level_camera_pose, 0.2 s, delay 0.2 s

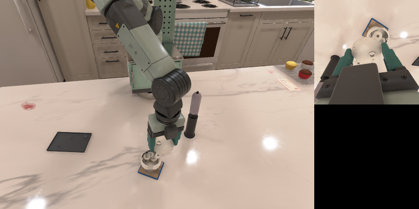R 29 461 366, -4 100 4, -94 -3 -35, 70. Camera 596, 1 63 77, 100 -2 0
R507615342496600504406497465070

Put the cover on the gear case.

R498622340495600504406497465050
